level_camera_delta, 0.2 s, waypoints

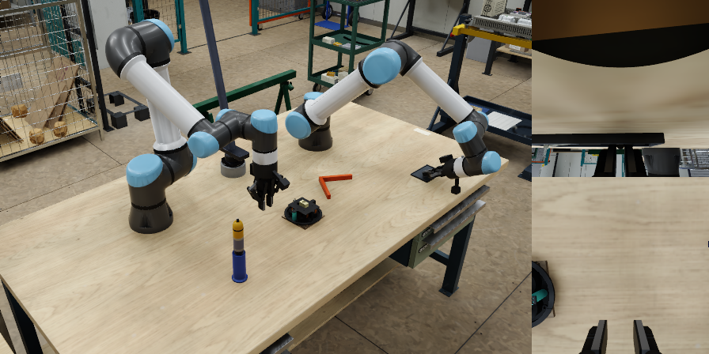R 0 916 1358, 1 100 -2, -74 0 -67, 24. L 635 1041 1741, -49 55 67, -81 0 -59, 7. Camera 1067, 0 52 85, 100 0 0

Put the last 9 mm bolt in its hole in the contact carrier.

R500500500500500500500 L500501500500500500497
